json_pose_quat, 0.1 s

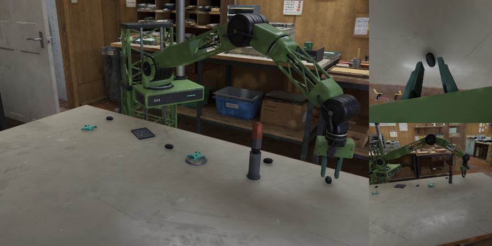R 1097 185 22, -1 2 -100, -67 -74 -1, 32. Base. Camera 1779 -719 599, -83 43 -35, 46 89 0
{"arm": {"position": [1.097, 0.185, 0.022], "rotation": [0.008, -0.933, 0.359, 0.007], "gripper": 0.032}, "base": [0.000, 0.000, 0.000]}

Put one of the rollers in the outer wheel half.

{"arm": {"position": [1.097, 0.184, 0.013], "rotation": [0.008, -0.933, 0.359, 0.006]}}
